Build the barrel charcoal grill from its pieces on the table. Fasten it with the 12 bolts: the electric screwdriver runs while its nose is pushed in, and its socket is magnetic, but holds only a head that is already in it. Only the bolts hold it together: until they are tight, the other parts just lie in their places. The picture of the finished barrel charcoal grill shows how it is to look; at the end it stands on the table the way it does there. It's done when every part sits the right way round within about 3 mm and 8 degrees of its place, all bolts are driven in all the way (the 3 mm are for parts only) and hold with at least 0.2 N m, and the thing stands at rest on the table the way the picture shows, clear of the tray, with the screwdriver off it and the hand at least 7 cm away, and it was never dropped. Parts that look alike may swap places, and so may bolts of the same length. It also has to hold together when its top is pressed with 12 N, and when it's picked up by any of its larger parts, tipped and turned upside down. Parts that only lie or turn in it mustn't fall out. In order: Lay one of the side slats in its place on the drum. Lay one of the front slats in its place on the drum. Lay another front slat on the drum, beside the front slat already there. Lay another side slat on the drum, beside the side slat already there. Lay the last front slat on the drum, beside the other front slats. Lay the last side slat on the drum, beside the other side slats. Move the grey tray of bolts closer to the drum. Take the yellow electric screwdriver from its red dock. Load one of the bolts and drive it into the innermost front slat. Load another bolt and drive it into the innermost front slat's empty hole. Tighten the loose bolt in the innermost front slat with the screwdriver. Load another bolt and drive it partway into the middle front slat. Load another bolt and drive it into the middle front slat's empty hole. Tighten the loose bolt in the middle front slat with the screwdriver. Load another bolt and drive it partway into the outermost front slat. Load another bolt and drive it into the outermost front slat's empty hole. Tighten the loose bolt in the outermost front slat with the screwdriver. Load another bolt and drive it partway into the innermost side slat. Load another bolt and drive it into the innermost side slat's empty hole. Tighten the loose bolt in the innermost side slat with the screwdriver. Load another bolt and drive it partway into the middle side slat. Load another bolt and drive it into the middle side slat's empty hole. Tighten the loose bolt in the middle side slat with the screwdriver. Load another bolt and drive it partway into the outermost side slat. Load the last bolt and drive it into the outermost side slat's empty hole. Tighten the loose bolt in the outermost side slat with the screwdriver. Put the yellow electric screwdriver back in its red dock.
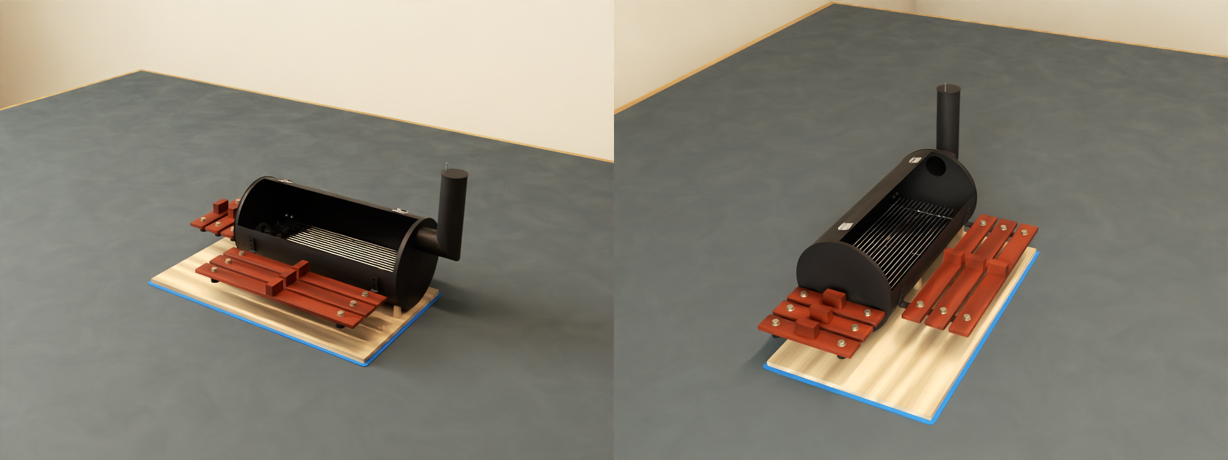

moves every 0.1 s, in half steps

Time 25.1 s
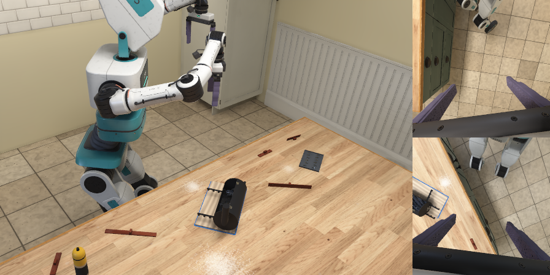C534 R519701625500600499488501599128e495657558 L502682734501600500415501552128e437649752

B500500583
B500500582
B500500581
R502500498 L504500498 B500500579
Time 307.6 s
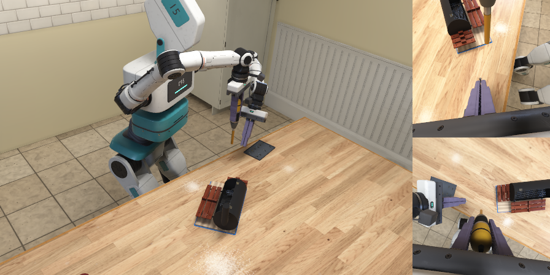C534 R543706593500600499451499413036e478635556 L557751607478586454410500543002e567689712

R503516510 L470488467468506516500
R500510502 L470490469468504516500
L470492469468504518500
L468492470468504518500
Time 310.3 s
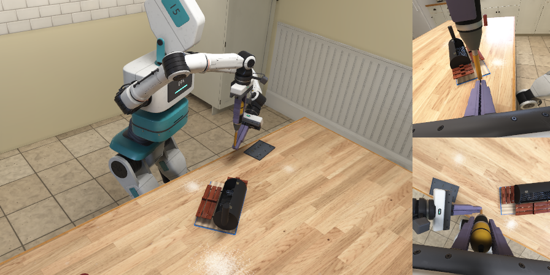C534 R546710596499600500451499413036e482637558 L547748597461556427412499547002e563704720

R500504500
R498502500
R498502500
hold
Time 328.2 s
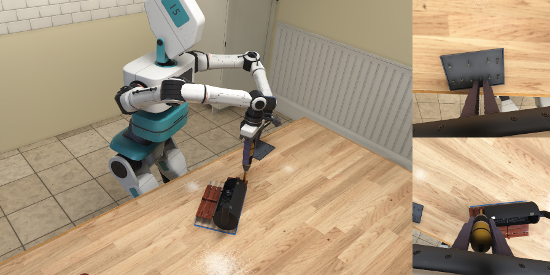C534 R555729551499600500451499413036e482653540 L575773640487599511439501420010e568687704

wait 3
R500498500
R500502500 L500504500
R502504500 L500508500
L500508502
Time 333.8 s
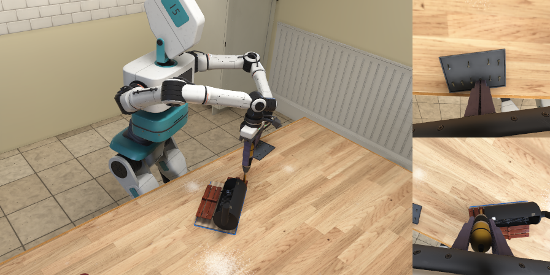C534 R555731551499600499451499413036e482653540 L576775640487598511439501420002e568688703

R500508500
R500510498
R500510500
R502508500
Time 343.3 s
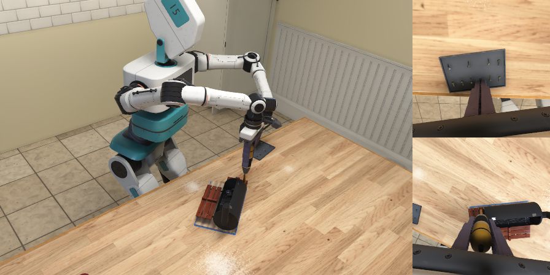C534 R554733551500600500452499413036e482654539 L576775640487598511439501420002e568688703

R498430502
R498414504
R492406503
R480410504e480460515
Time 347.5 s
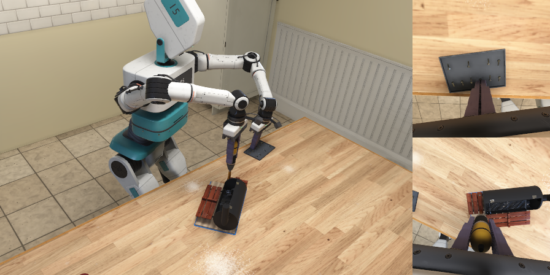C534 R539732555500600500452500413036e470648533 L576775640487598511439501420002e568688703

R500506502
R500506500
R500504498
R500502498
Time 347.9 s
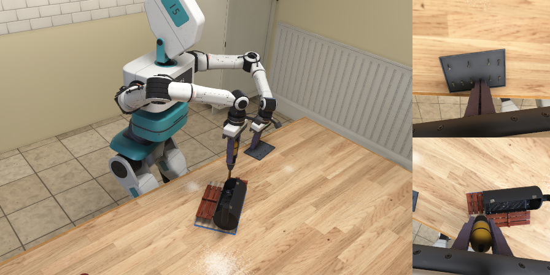C534 R539732555500600499452499413036e470648533 L576775640487598511439501420002e568688703

R500500500
R500500500
hold
hold
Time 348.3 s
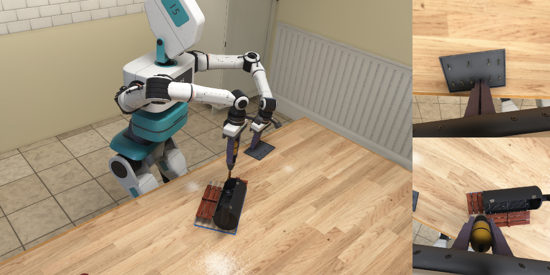C534 R539732555500600500451500413036e470648533 L576775640487598511439501420002e568688703

hold
hold
hold
R500504500
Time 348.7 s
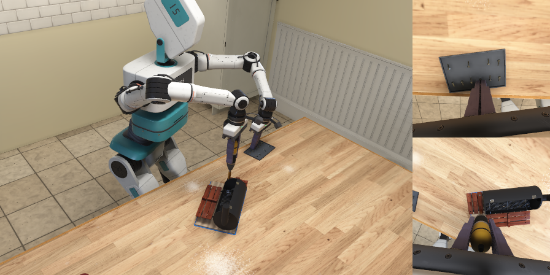C534 R539732555500600500451500413036e470648533 L576775640487598511439501420002e568688703

R502506500
R500510500
R500510500
hold
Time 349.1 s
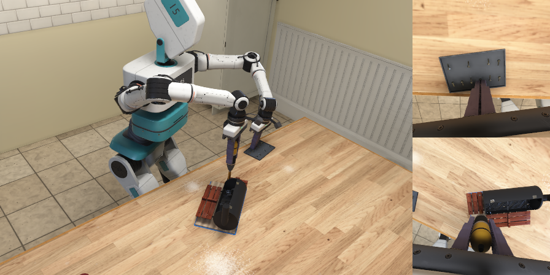C534 R539733555500600499452499413036e470649533 L576775640487598511439501420002e568688703

hold
R500508498
hold
R500508500
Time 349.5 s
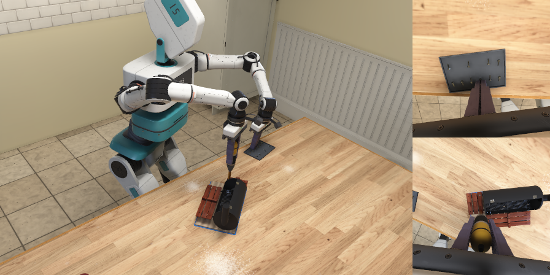C534 R539733555500600500451500413036e470649533 L576775640487599511439501420002e568688703

R500508500
hold
hold
hold
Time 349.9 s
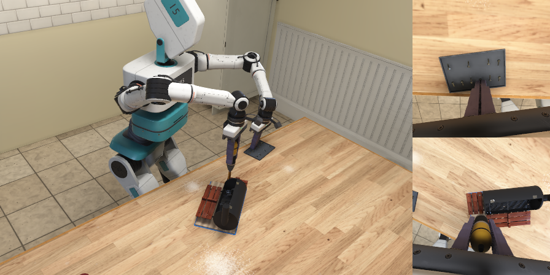C534 R539733555500600500452500413036e470649533 L576775640487598511439501420002e568688703

R500508500
hold
R500508500
hold
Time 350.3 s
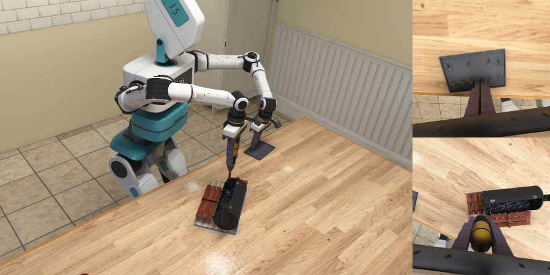C534 R539733555500600500451499413036e470649533 L576775640487599511439501420002e568688703

R500508500
hold
R500508498
hold
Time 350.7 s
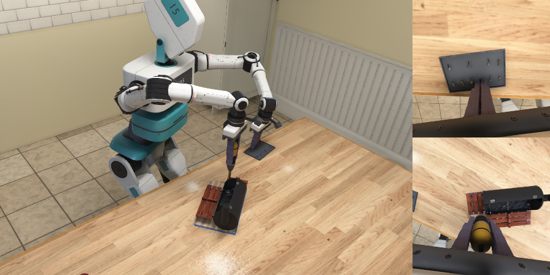C534 R539733555500600500452500413036e470649533 L576775640487599511439501420002e568688703

hold
R502506500
hold
hold
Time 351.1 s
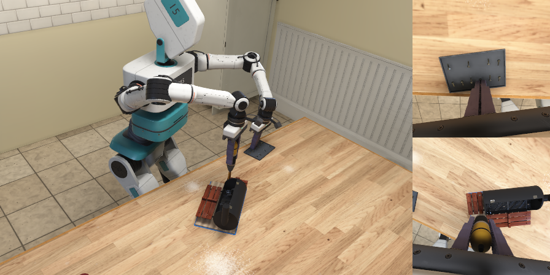C534 R539733555499600500451499413036e471649533 L576775640487598511439501420002e568688703

R500508500
hold
R502506500
hold
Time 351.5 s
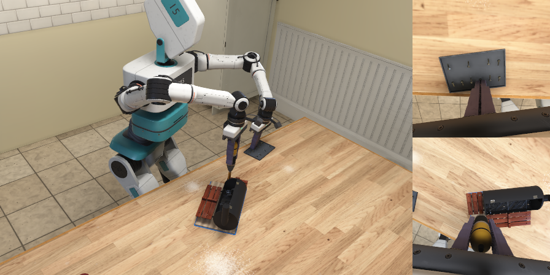C534 R539733555500600500452499412036e471649533 L576775640487599511439501420002e568688703

R500504500
R500500500
R500496500
hold
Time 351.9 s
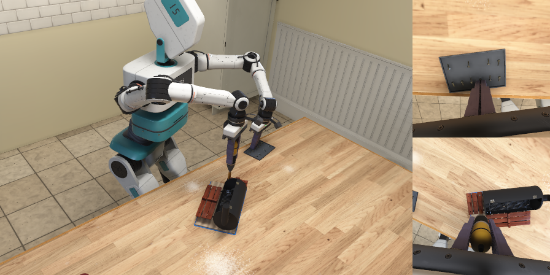C534 R539733555500600500452499413036e470649533 L576775640487598511439501420002e568688703

hold
hold
hold
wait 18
L498490500500502500500
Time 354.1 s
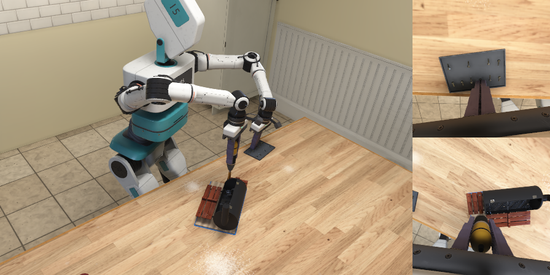C534 R539733555500600500452499413036e470649533 L576775640487598511439501420002e568688703

L498476498500504500500
L495468493498516500500
L490472487500528500500
L490478483500534500500
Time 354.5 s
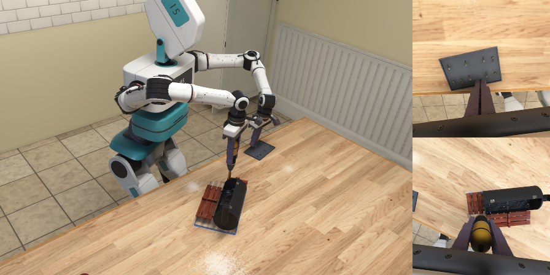C534 R539733555499600500451499413036e470649533 L575770639488599512433500426002e568686702

L490482483500534500500
L490486485498534498500
L490488483498536498500
L490488481498536498500
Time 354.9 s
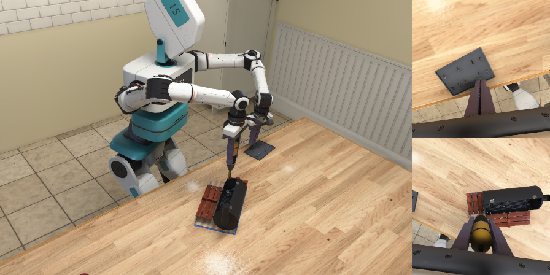C534 R539733555499600500451499413036e470649533 L572766635493599514414501450002e568684699

L488488481496534498500
L488490481494534499500
L490490481494534499500
L489488479492534499500
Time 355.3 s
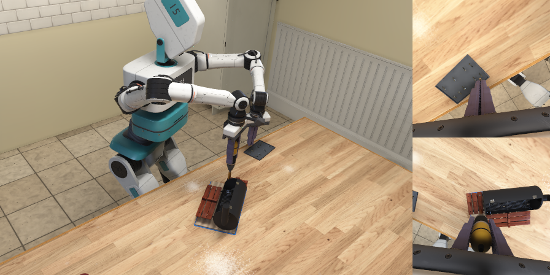C534 R539733555499600500451499413036e470649533 L569764631498599511403501474002e568683697

R500500500 L487486477490534499500
R500488500 L485486478490534499500
R500472502 L487486475488532499500
R500446518 L485486472484532500500
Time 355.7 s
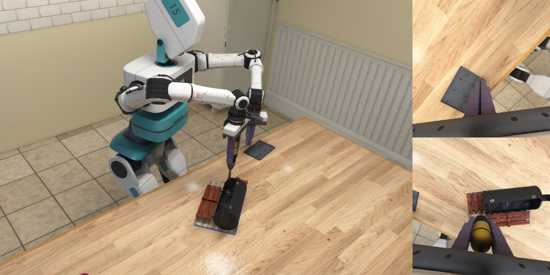C534 R539730555499600500451500413036e470648533 L566761625500600504400500500002e568682698

R503432540 L482486470482530502500
R506428554e507464537 L480486470480528504500e498498516
R508430564 L480484470478526505500
R507434572 L478482470474524505500
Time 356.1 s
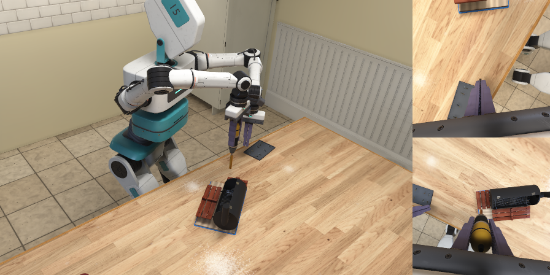C534 R540717564500600500451499413036e471641540 L563758619498600491402500520002e568682701

R505440576 L476484469473522507500
R506450580 L476486469471520510500
R508460582 L476486469471518512500
R507478578 L476486469469514514500
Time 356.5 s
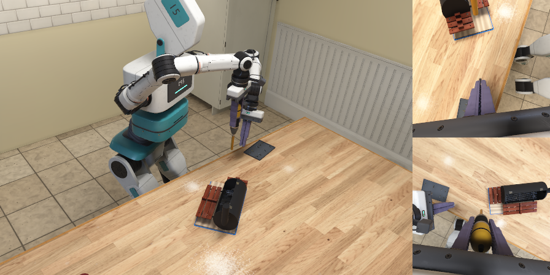C534 R542705583499600499451499413036e475636551 L557754612488594469407500537002e567686708

R506498568 L478486468470512516500
R503516544 L480486470469510514500
R500526518 L480486470467508514500
R498520504 L478488470468506516500
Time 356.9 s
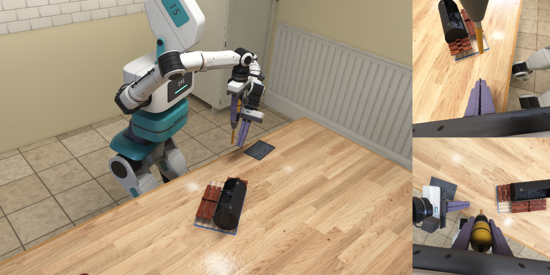C534 R543707593500600499451499413036e479636556 L552750605475583449410500545002e566693714

L478490470468504518500
R500498500 L481492472468502518500
L483492474470502516500
L485492480475500513500
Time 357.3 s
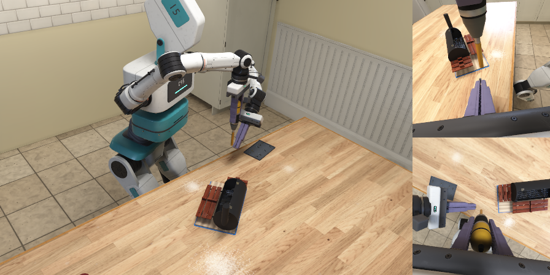C534 R542708593500600500451499413036e479636555 L548749600465567434412499547002e564702719

L488494485481500510500
L493496491489500505500
R500498500
hold
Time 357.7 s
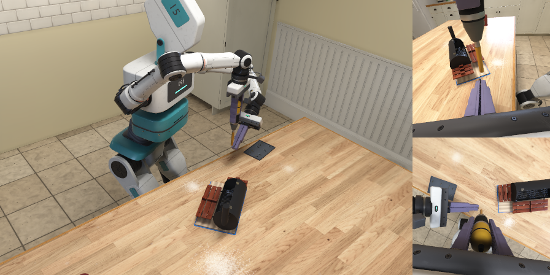C534 R543708593500600500451499413036e479636555 L547748597461556427412500547002e562706720

hold
hold
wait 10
R507500505
R514502512e510498517
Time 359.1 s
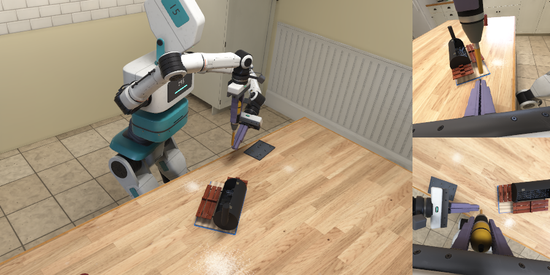C534 R543709594500600500451500413036e480636556 L547748597461556427412500547002e562706720

R514504512
R509506509
R504506503
R502506500 L500498500
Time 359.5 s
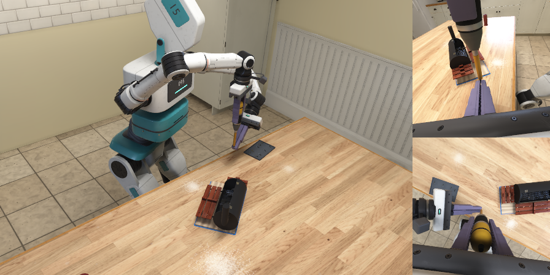C534 R545710596500600500451499413036e482636558 L547748597461556427412500547002e562706720

R500504500
R500504500
hold
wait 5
R498500500
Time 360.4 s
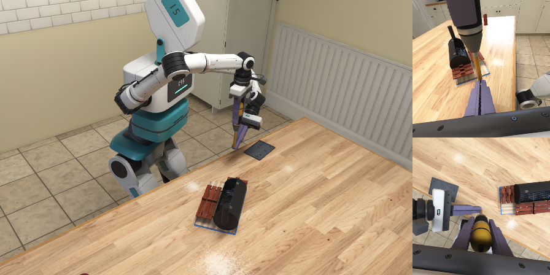C534 R545711596500600499451499413036e482637558 L547748597461557427412500547002e562706720

R498502500
R498502498
R498500496 L500498500496500502500
R498502498 L498498498485500508500
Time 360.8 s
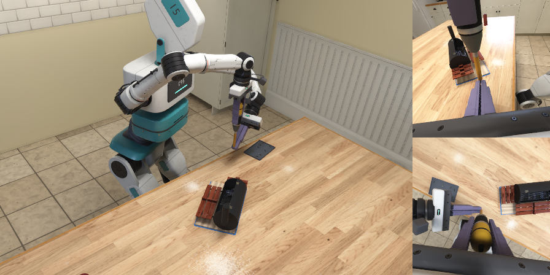C534 R545711596500600500451500413036e481637557 L547748597461557427412500547002e562706720

L496498497475500513500
R500500504 L496498497470500516500
L500498496472500515500
hold
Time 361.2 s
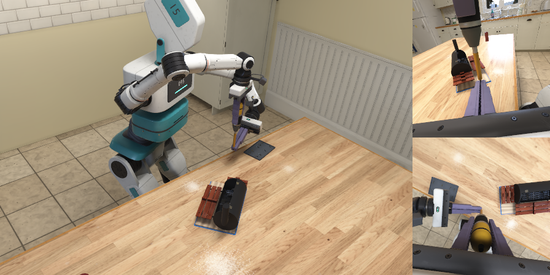C534 R545711596500600499451499413036e482637558 L546748596456539419412499547002e558716724

L498498498496500502500
hold
L500498500
hold
L500498500498500500509
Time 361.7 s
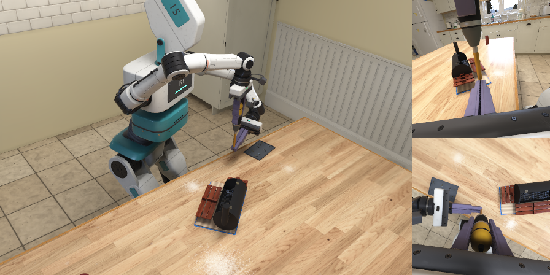C534 R545711596500600499451499413036e482637558 L546748596455535417412499547002e557717724

hold
hold
hold
hold
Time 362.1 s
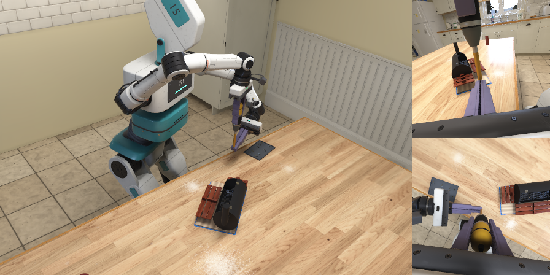C534 R545711596500600499451499413036e482637558 L546748596455534417412499547002e557718724

L500498500500500500509
hold
hold
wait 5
R500502502
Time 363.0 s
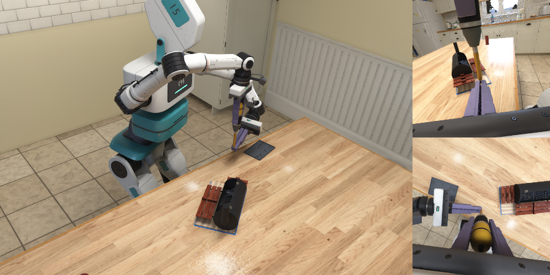C534 R545711596500600499451499413036e482637558 L546748596455535417412499547003e557717724

R500504502
L500498500500500500509
R498502500
hold
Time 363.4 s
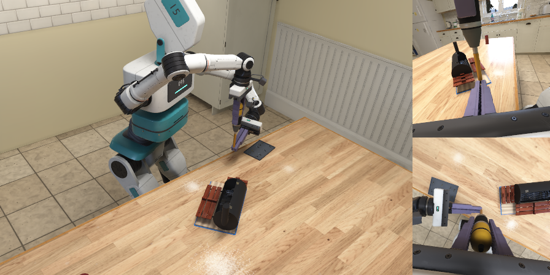C534 R545712596500600499451499413036e482637558 L546748596455535418412499547003e557717724

hold
hold
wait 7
R500502500 L500498500494500503500
L498496498485500508500
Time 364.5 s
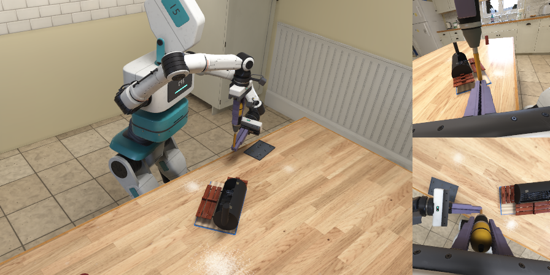C534 R545712596500600499451499413036e482637558 L546748596455535417412500547003e557718724

L498496496475500513500
L498496496472500515500e474548499
R500504500 L498496496472498515500
R500506500 L500496496475498513500
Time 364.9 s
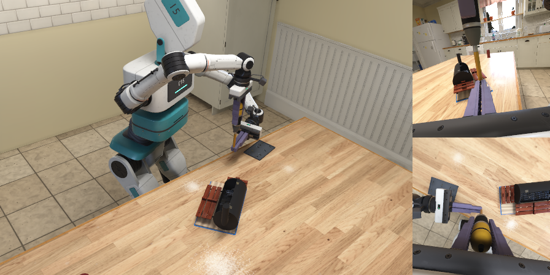C534 R545712596500600499451499413036e482637558 L546748596453516413412499548003e552728724

R500508500 L500496498479500511500
R500506502 L500496498485500508500
R498506500 L498494498491500505500
L498494500494500503500
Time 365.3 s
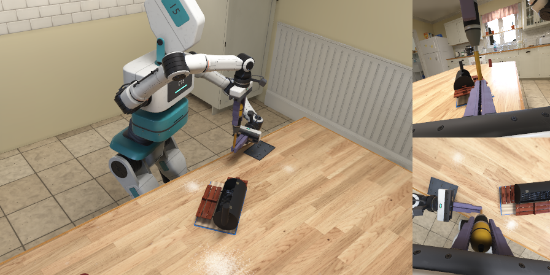C534 R545713596500600499451499413036e482637558 L546748596453501412412500547003e548734722

L498494500496500502500
R500504500
R500502500
R500498502 L500498500500500500500
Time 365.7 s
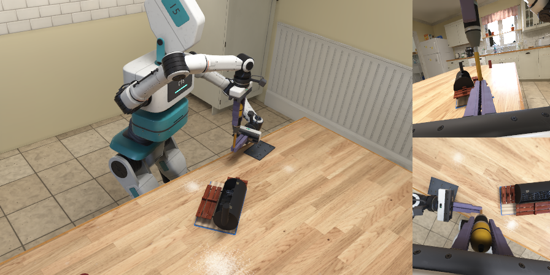C534 R545713596500600499452499413036e482637557 L546748596453500412412500547003e548734722

R500494502 L500496498
hold
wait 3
L500500500500500500514
hold
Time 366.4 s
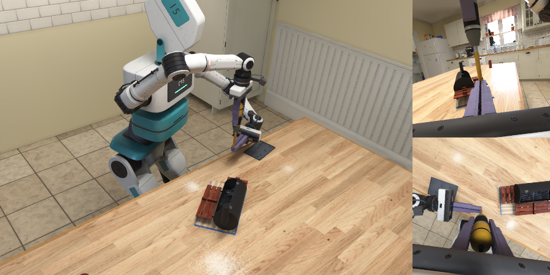C534 R545712596500600499451499413036e482637558 L546748595453500412412500547003e548734722

hold
hold
hold
hold
hold
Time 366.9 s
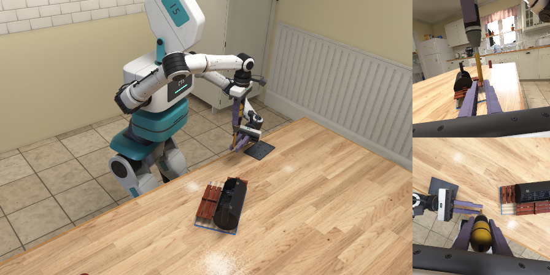C534 R545712596500600500451500413036e482637558 L546747595453500412412500547017e548734722

hold
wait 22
R498496500
R498488500
R498480498
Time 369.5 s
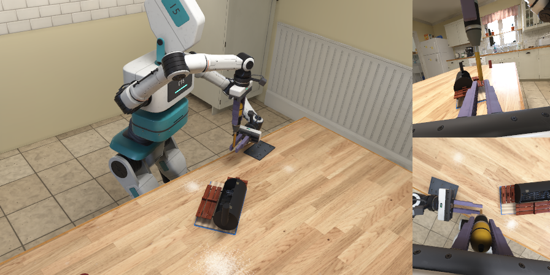C534 R545712596500600500451499413036e482637558 L546748595453500412412500547017e548734722

R497472494
R495472489
R488484471 L503502506506502497500
R484502452 L507506511513506494500
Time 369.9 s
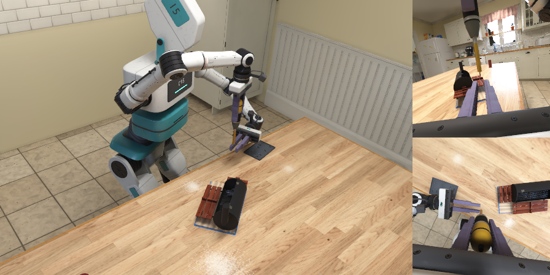C534 R544707593500600500451499413036e479635556 L546748596452502412412499548017e549733723

R484520431 L512508515519512488500
R484534419 L515510520524516485500
R488542413 L517510526526518483500
R490546413e476522454 L515510528526520481500
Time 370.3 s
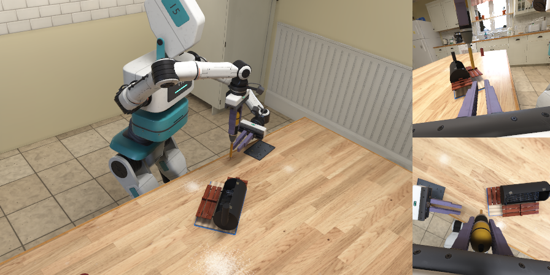C534 R540714576500600500451500413036e473639544 L549750600444521420418500557017e555724721

R491546423 L515510528524522481500
R491542439 L515510526524522481500
R493538463 L513510525522522481500
R496534484 L513512525520522480500
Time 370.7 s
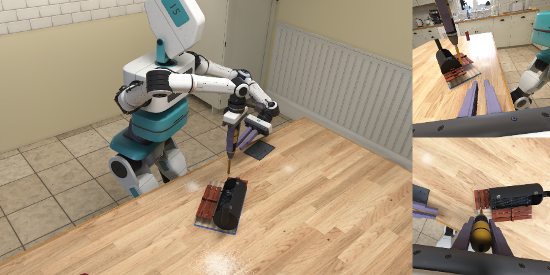C534 R539723562500600500451500413036e470644537 L552751605438541433427500568017e561716716

R498520496 L513514525519522478500
L515512524519524478500
R500496500 L515512524517524478500
L517512526515524478500
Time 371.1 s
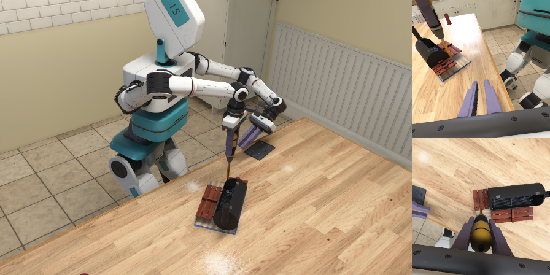C534 R538727561499600500451499413036e470645536 L555755611436562454442500581017e564710709

L519514528515524476500
L517514526513524476500
L517512526513524476500e509470477
L519510526511526475493
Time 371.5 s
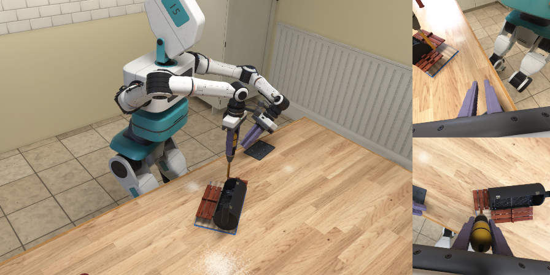C534 R538727561500600500451499413036e470645536 L559758617442576473457500590017e567705703

L521508526509526475500
L519512524509526475500
L521512524507526475500
L523510523505526475500
